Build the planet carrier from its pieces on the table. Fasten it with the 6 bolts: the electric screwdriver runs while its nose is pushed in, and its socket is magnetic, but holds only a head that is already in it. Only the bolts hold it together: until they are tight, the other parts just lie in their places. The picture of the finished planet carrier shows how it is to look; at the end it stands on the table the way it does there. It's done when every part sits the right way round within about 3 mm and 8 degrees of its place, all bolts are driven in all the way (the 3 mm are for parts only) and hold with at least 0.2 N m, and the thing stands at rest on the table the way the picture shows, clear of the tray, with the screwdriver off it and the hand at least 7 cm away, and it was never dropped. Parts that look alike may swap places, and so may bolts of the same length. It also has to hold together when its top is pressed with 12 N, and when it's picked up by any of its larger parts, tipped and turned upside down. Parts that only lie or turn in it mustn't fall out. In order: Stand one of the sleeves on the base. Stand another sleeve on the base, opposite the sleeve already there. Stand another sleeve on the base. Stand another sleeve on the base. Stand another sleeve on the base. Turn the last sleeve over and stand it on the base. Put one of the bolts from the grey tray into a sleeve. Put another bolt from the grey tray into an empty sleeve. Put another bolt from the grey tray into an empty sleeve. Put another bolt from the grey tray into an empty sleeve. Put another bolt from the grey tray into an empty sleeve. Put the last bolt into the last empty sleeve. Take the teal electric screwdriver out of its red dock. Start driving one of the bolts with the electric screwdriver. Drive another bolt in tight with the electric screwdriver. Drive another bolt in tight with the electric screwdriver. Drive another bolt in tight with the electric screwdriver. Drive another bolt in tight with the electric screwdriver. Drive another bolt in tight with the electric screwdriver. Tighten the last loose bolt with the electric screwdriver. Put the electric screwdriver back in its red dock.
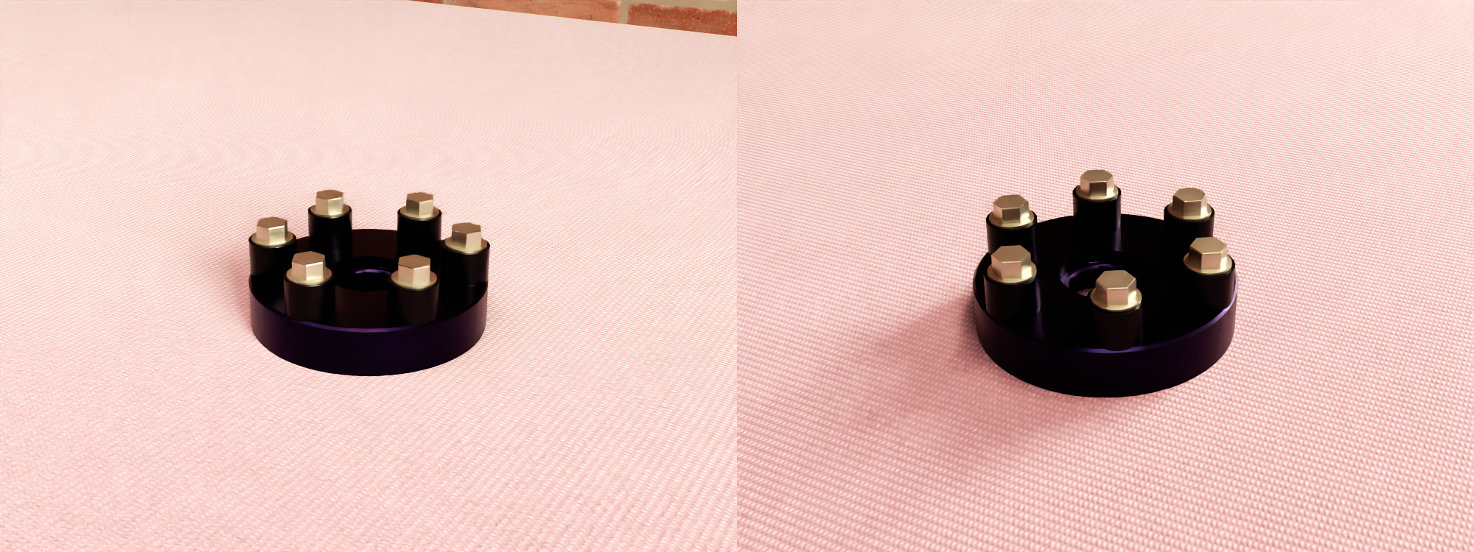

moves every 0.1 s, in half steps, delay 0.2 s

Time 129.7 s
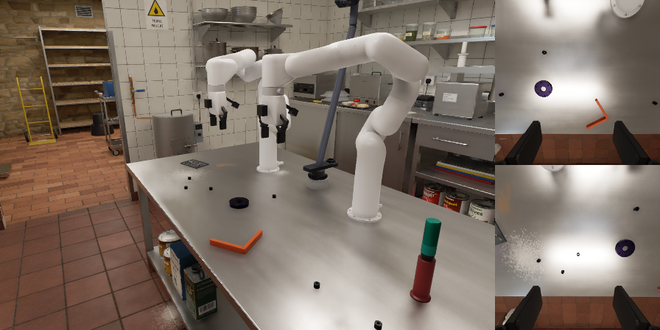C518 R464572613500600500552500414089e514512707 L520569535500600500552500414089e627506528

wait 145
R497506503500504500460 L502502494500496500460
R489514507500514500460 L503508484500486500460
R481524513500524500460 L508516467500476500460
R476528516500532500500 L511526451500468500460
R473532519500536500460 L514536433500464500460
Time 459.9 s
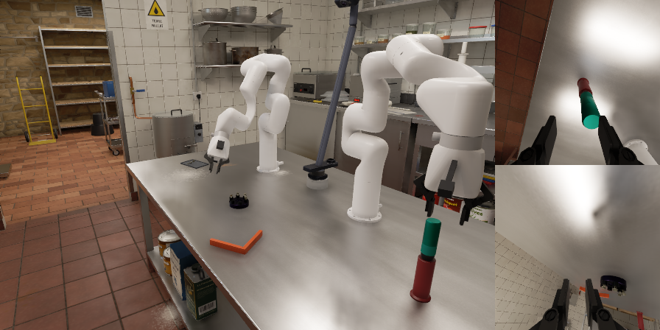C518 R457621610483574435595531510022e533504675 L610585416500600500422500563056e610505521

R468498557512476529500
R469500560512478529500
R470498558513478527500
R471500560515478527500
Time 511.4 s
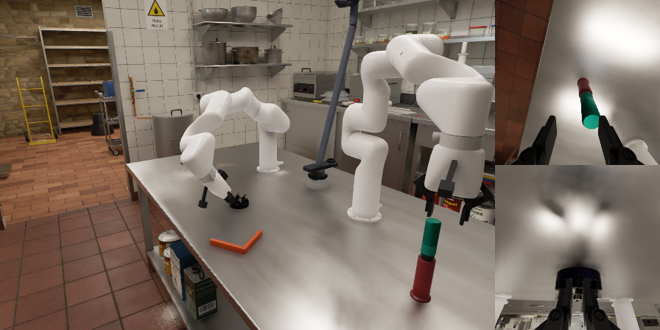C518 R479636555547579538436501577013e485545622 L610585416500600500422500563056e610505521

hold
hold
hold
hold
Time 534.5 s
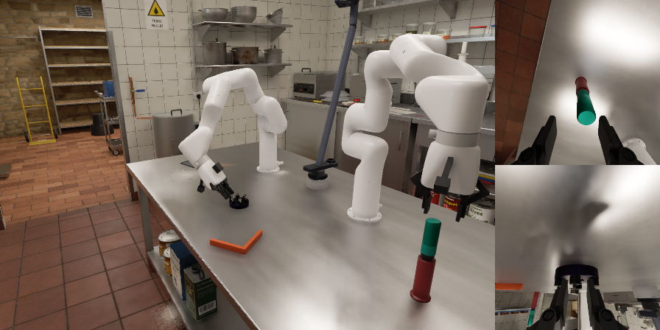C518 R476635568563573476536500593026e487521647 L609583419500600500422500563056e613505523

L493514508
L499510502
hold
hold
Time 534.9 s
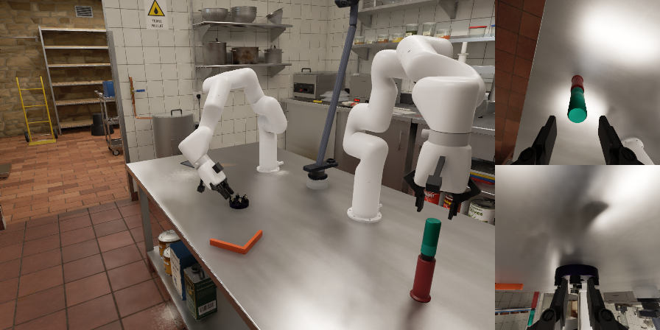C518 R476635568563573476536500593026e487521647 L608585422500600500422500563056e620505526

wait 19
R500504500 L500508500
R498508499 L500520500
R498512499 L502542501
R498512499 L502562501
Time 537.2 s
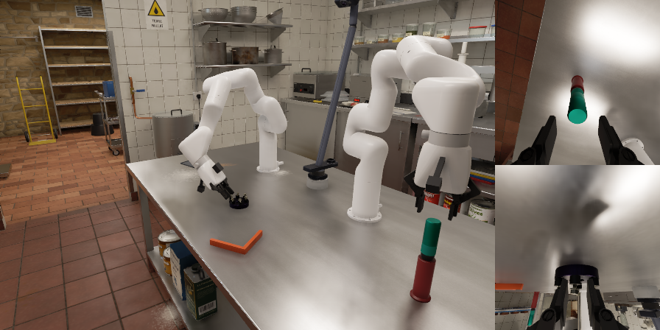C518 R476635568563573476536500593026e487521647 L608585422500600500422500563056e620505526

R500512500 L502572501
R500510500 L500568500
R500508500 L501554498
R500506500 L502540501
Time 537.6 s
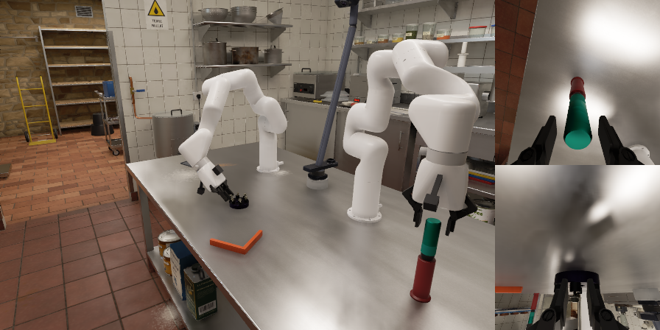C518 R476637568563573476536500593026e486522646 L608596422500600501422500563056e614505524

R500504500 L502522499
hold
hold
hold
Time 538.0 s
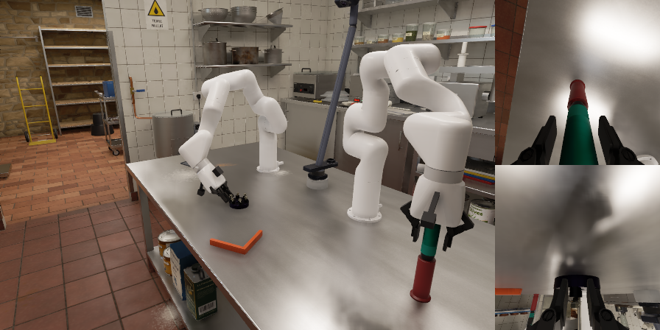C518 R476639568563573476536500593026e485523646 L608605422500600501422500563056e608505521

R500500500500500500474 L498500499500500500460
L498500499500500500460
L500500500500500500460
L500498500500500500460
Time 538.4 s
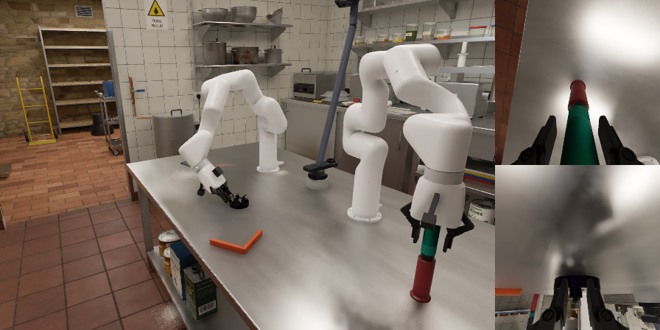C518 R476639568563573476536500593025e485523646 L608606422500600500422500563056e608505521

L500500500500500500460
L500500500498500499466
hold
hold
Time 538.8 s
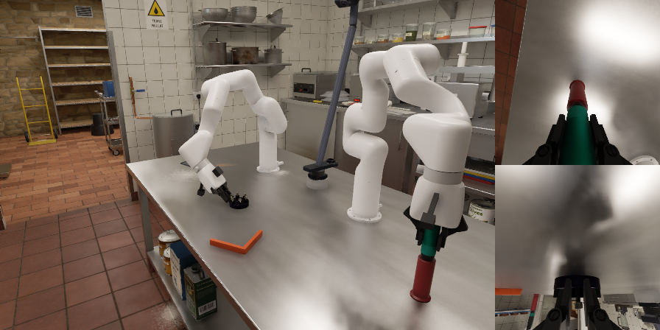C518 R476639568563573476536500593016e485523646 L608605422500600500422500563033e608505521

L501500498500500500500
hold
hold
hold
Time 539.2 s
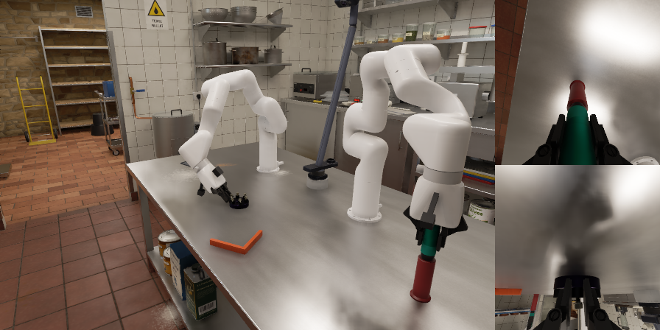C518 R476639568563573476536500593016e485523646 L608605422500600500422500563033e609505521

hold
hold
hold
hold
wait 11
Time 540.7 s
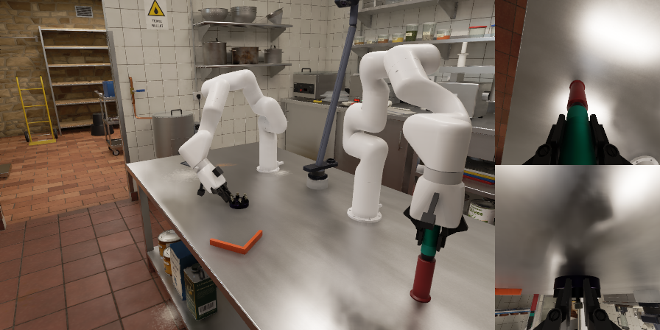C518 R476639568563573476536500593016e485523646 L608605422500600500422500563033e608505521

hold
hold
hold
hold
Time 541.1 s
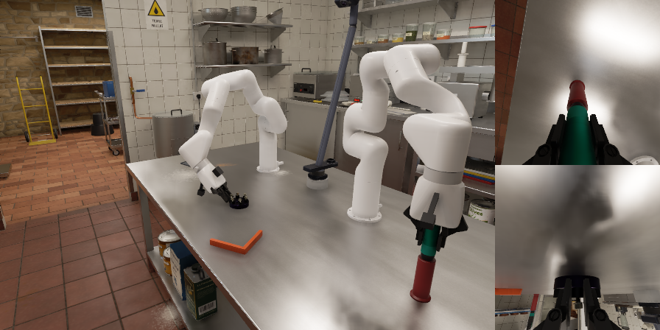C518 R476639568563573476536500593016e485523646 L608605422500600500422500563033e608505521

hold
hold
hold
hold
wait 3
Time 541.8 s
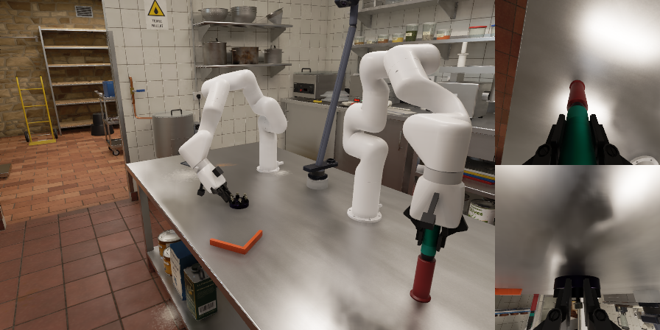C518 R476639568563573476536500593016e485523646 L608605422500600500422500563033e608505521

hold
hold
hold
hold
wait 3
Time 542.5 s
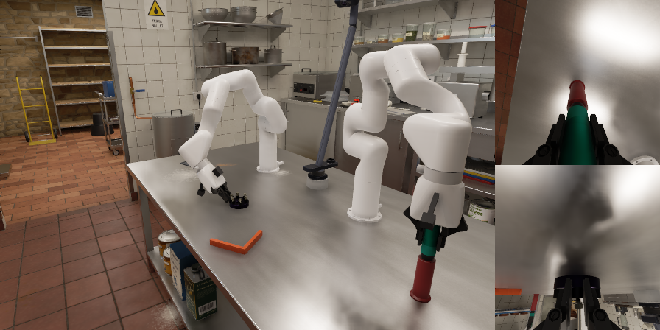C518 R476639568563573476536500593016e485523646 L608605422500600500422500563033e608505521

hold
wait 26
L502494499
L502480499
L500456500
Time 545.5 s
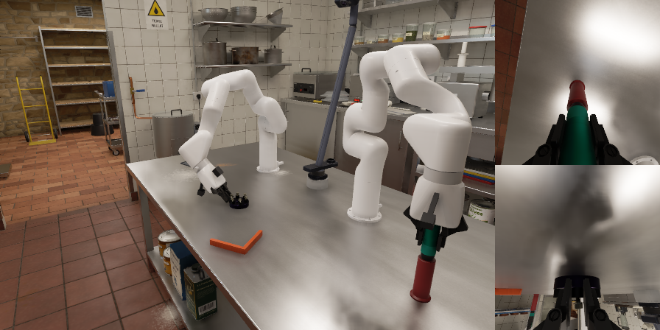C518 R476639568563573476536500593016e485523646 L608605422500600500422500563033e608505521

L496430499
L494410498
L499394498
L500394500502500501500
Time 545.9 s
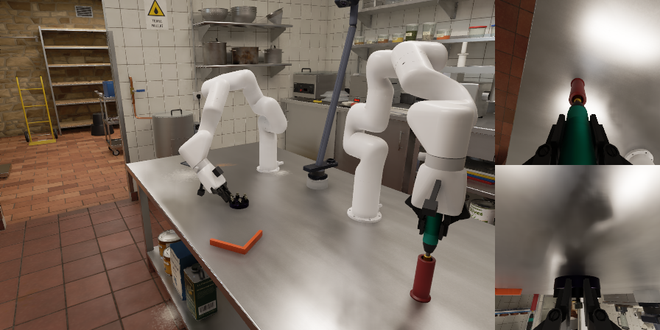C518 R476639568563573476536500593016e485523646 L608596422500600500422500563033e615505524

L498400506
L483408520
L464422541502498501500
L444440562
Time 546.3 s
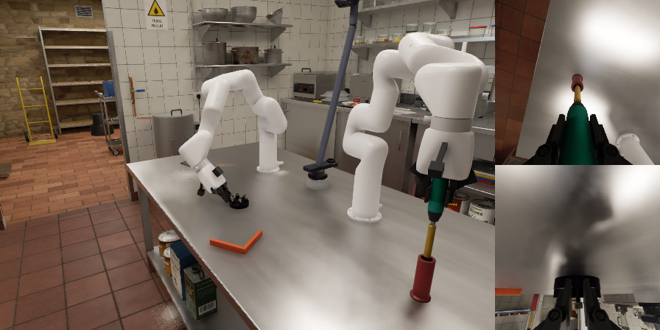C518 R476639568563573476536500593016e485523646 L608575423500600499422500563033e622505528

L435454576500496500500
L429468581502494499500
L429478581502494499500
L427486582502494501500
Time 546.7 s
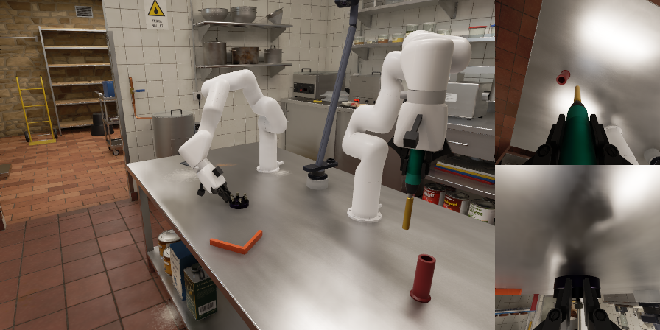C518 R476639568563573476536500593016e485523646 L594563437500600499420500560033e633508537

L427490582500492500500e530512524
L423494588502492501500
L428498587502490501500
L429496583502490501500
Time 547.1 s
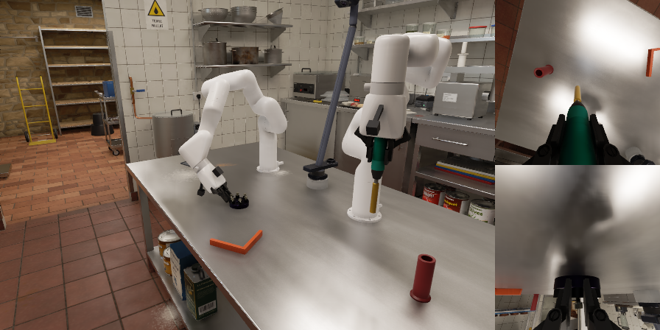C518 R476639568563573476536500593016e485523646 L581561452500600499417501556033e637509541

L428494585500492500500
L426496584500492500500
L430496579500490500500
L428498579502492501500
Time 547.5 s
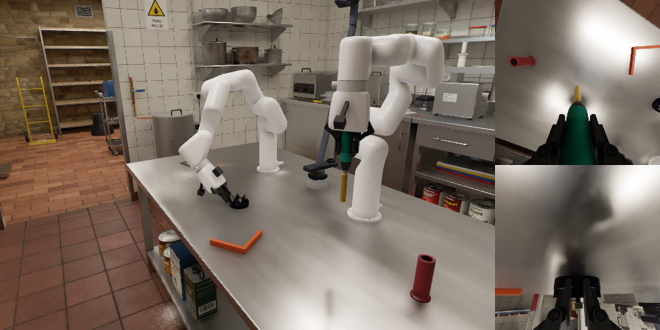C518 R476639568563573476536500593016e485523646 L566560470500600500414500550033e640511544

L428496580502492501500
L430498579500492500500
L433496578500492500500e486494490
L431496582500492500500
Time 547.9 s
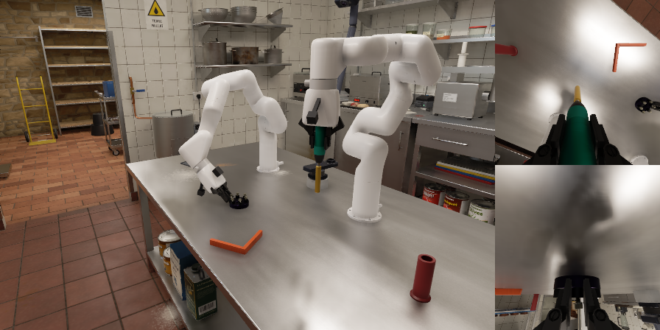C518 R476639568563573476536500593016e485523646 L550560486500600500410500545033e638510545

L433498582502490501500
L430498587501490502500
L433502584500490500500
L431500584500492500500
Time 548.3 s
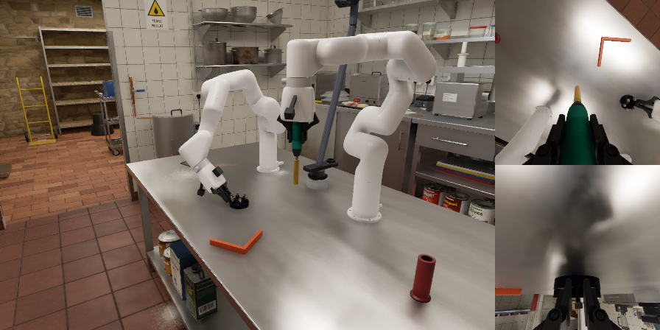C518 R476639568563573476536500593016e485523646 L536560504500600500408500539033e634509543

L431502582500492500500
L429500581499492502500
L429500583500492500500
L429500581500490500500
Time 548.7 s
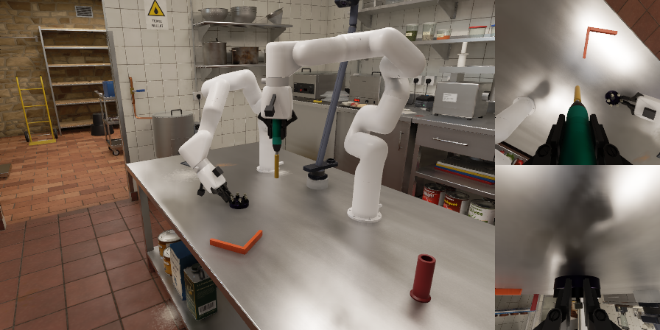C518 R476639568563573476536500593016e485523646 L521560521500600500405500532033e626506542

L429500583502490501500
L428504585501492502500
L428510585500492500500
L432518580500492500500
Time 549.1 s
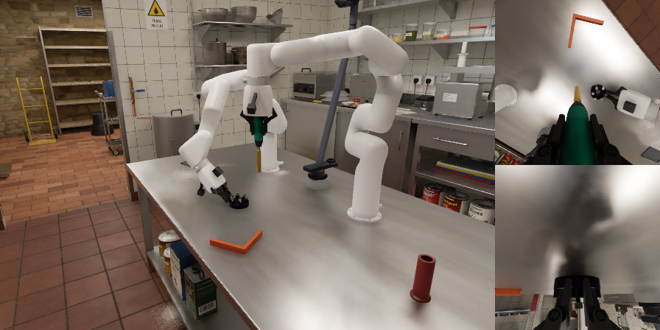C518 R476639568563573476536500593016e485523646 L506561538500600500403500526033e614504539

L430526579500492500500
L435538576499492502500
L438550573499492502500
L447564563
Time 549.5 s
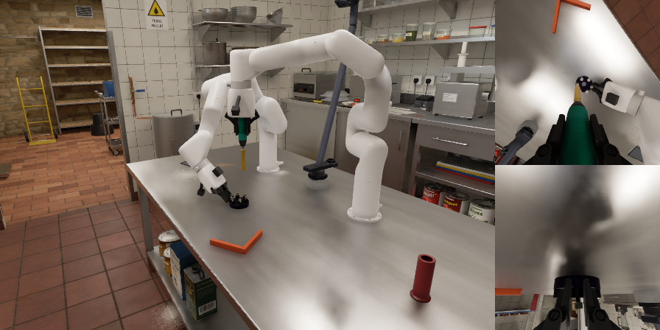C518 R476639568563573476536500593016e485523646 L491565555501600500402501520033e598505537

L457574552500496500500
L474572532500496500500
L484566518
L493550504
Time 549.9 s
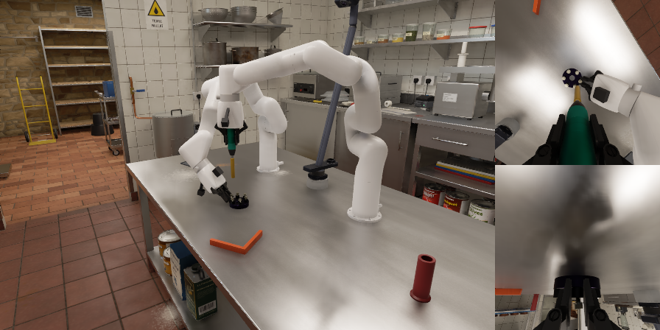C518 R476639568563573476536500593016e485523646 L480581568501600500401501516033e582510536

L498538499
L501522496
hold
L501498498
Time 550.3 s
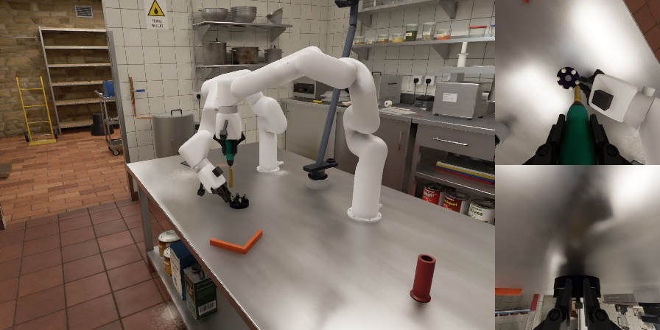C518 R476639568563573476536500593016e485523646 L479590569501600500401501516033e580510536

hold
hold
hold
hold
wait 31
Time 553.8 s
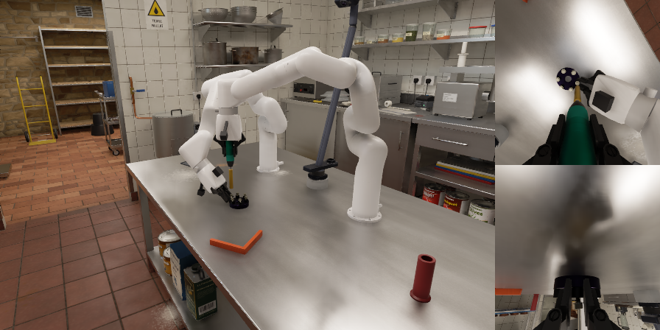C518 R476639568563573476536500593016e485523646 L480590568501600500401501516033e580510536

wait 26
L499506498
L500518494
L500524492
L498522493
L499512498
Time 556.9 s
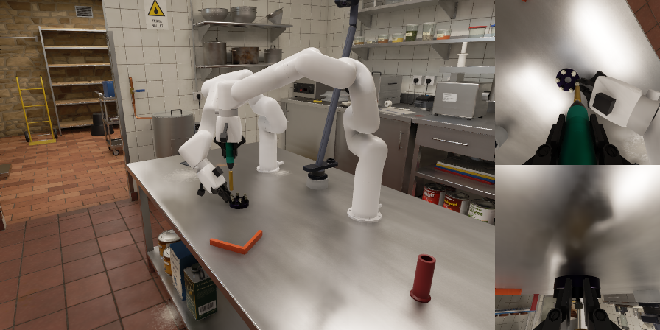C518 R476639568563573476536500593016e485523646 L480593567501600500401501516033e580510536

L500510500
L499504502
hold
L500500500
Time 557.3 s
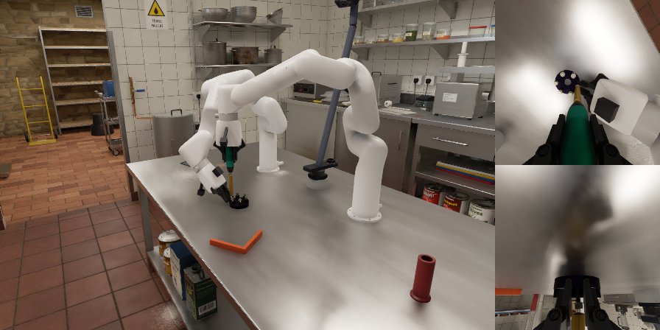C518 R476639568563573476536500593016e485523646 L479596567501600500401501516033e579511536

hold
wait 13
L502498501
hold
hold
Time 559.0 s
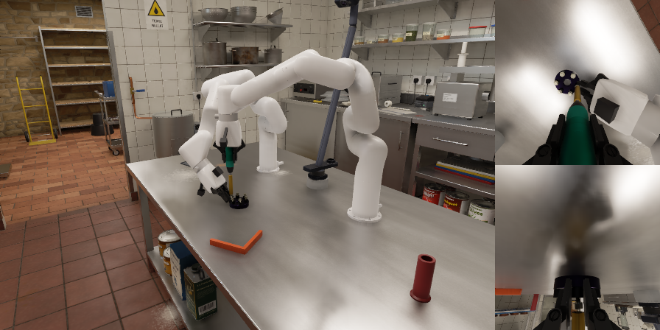C518 R476639568563573476536500593016e485523646 L479596567501600500401501516033e579511536

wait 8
L500500500
hold
hold
L500500500
hold
hold
L500500500
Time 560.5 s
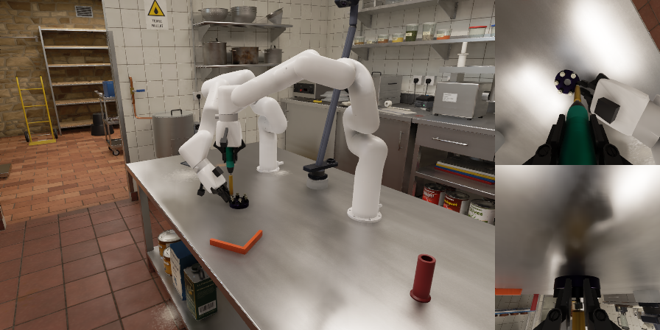C518 R476639568563573476536500593016e485523646 L479596567501600500401501516033e579511536

hold
hold
hold
L500500500
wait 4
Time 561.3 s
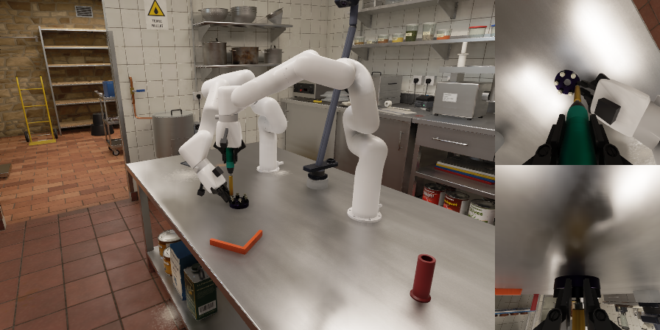C518 R476639568563573476536500593016e485523646 L479597567500600500401501516033e579511536

Le502500509
hold
hold
hold
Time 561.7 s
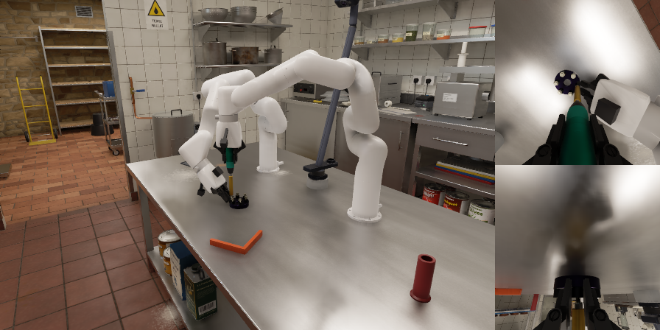C518 R476639568563573476536500593016e485523646 L480597567501600500401501516033e579511536

hold
hold
L499500502
hold
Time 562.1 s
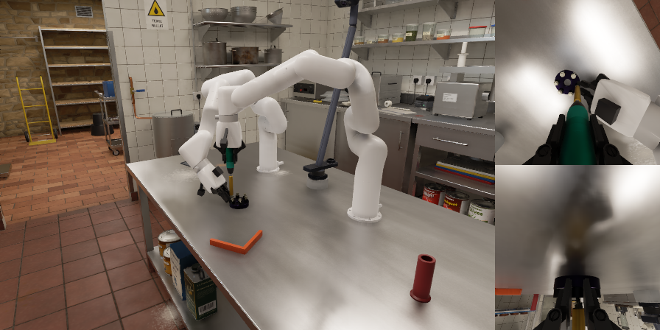C518 R476639568563573476536500593016e485523646 L480597567501600500401501516033e579511537

L500500500
hold
L500500500
hold
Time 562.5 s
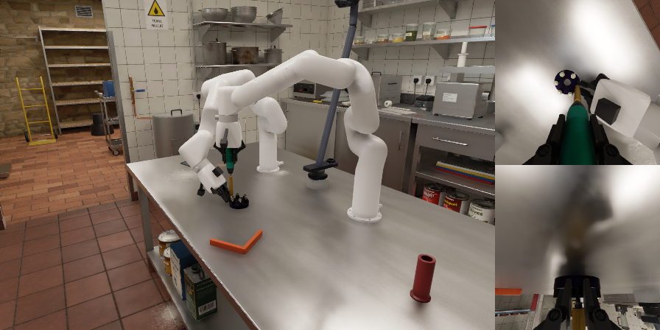C518 R476639568563573476536500593016e485523646 L479597567501600500401501516033e579511537

L500500500
hold
hold
hold
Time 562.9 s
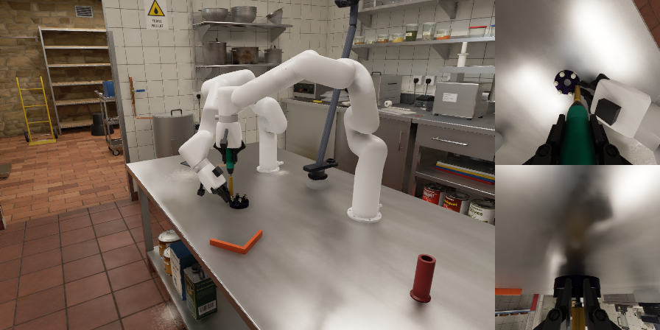C518 R476639568563573476536500593016e485523646 L479597567501600500401501516033e579511537

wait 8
L500500500
hold
hold
hold
hold
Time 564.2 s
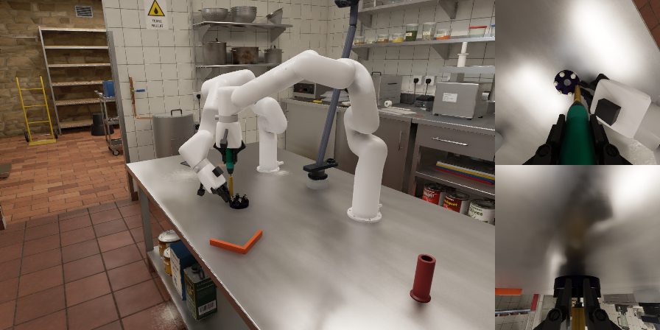C518 R476639568563573476536500593016e485523646 L479597567501600500401501516033e579511537

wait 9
L502500499
L502502499
L502504499
L502504499
L502506499
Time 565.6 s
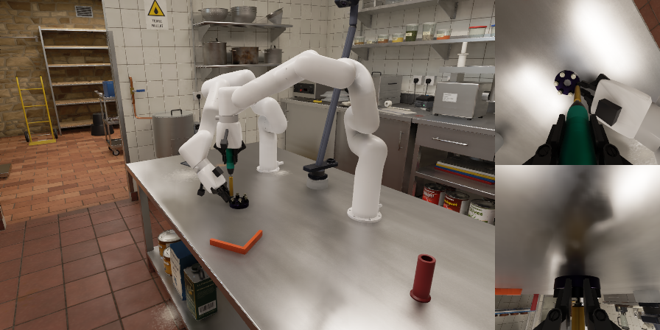C518 R476639568563573476536500593016e485523646 L480597567500600500401500516033e579511537

L502506499
hold
L500506500
hold
L500502500
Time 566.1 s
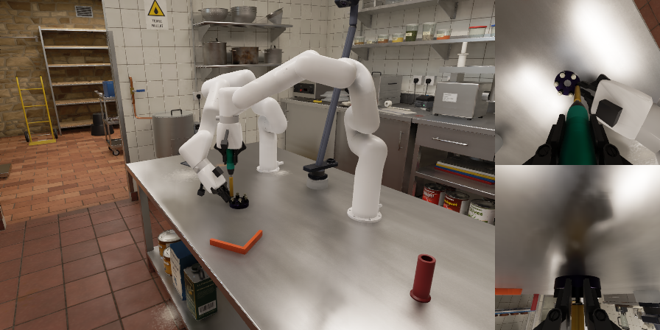C518 R476639567563573475536500593016e485523646 L480598567500600500401500516033e579510537

L500498500
L500498500
L499496502
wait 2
L498496499
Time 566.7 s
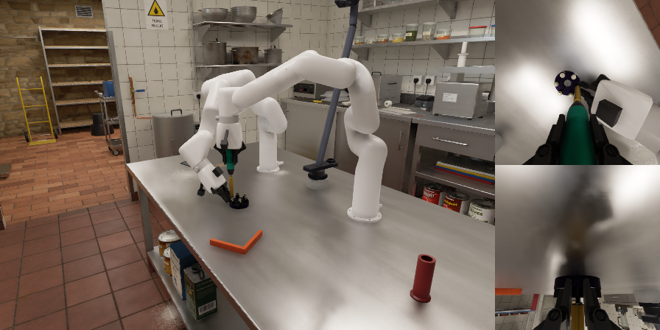C518 R476639567563573475536500593016e485523646 L480598567500600500401500516033e579511537

hold
hold
hold
hold
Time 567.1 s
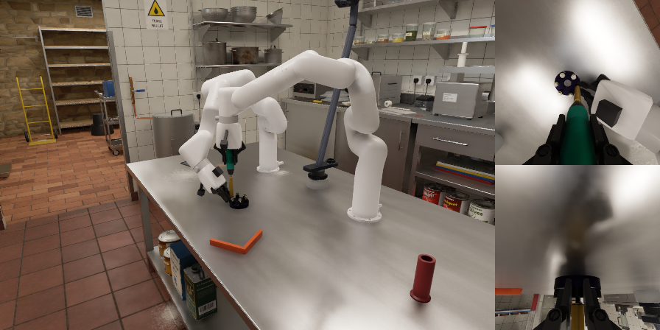C518 R476639567563573475536500593016e485523646 L480598567501600500401501516033e579511537

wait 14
L500498500
L500500500
L500502500
L500504500
L502506499
L504508499
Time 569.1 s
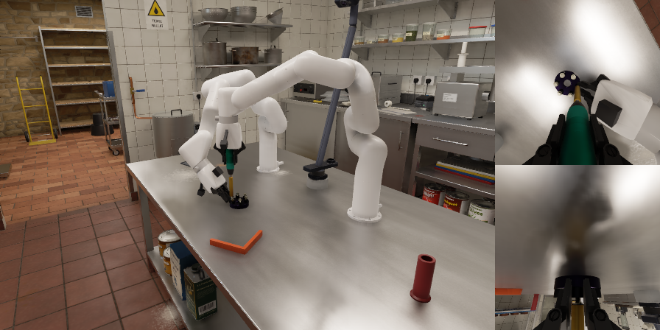C518 R476639568563573475536500593016e485523646 L479598567501600500401501516033e579511537

L504510499
L504512499
hold
hold
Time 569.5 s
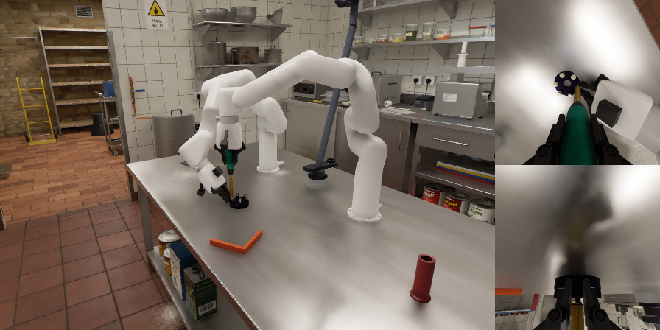C518 R476639567563573475536500593016e485523646 L480598567500600500401500516033e579511537

L502510499
hold
L502512501
hold
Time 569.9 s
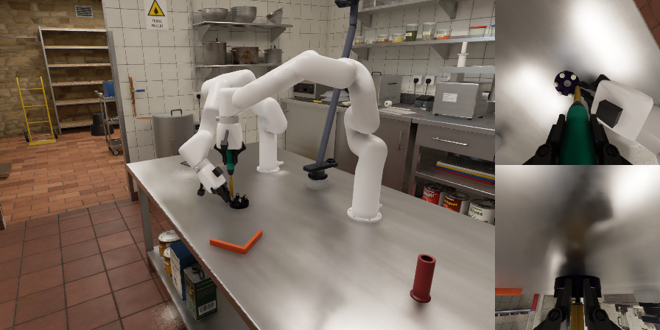C518 R476639567563573475536500593016e485523646 L480598566500600500401500516033e579511537

hold
L502512499
L502512499
hold
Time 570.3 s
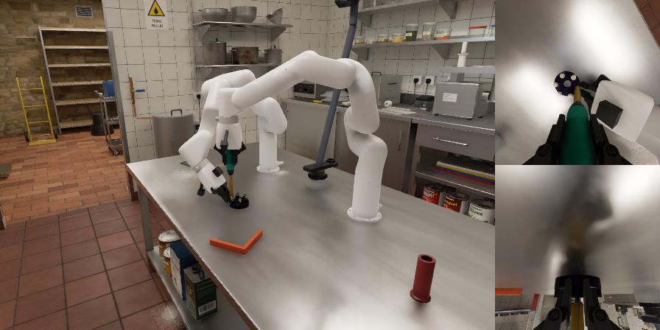C518 R476639567563573475536500593016e485523646 L480599566500600499401500516033e579511537

hold
hold
hold
hold
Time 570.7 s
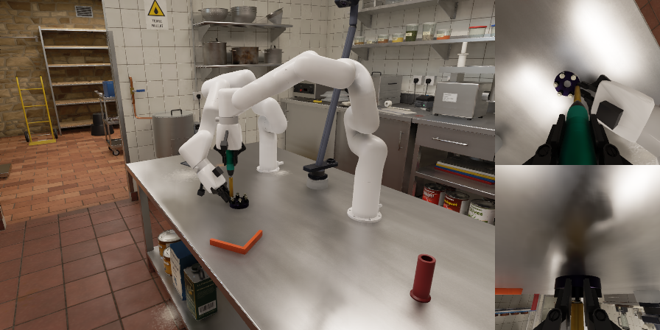C518 R476639567563573475536500593016e485523646 L480599566500600500401500516033e579511537

L502510501
hold
hold
hold
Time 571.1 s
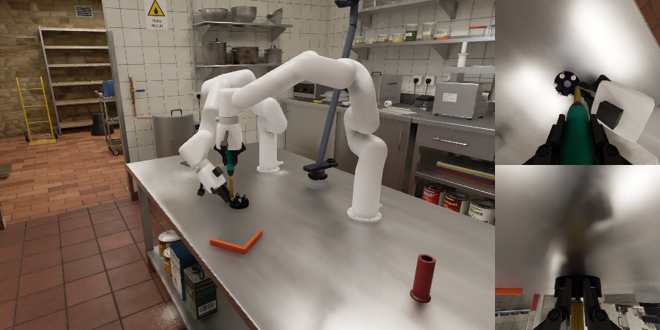C518 R476639567563573475536500593016e485523646 L480599566500600500401500516033e579511537

hold
hold
hold
hold
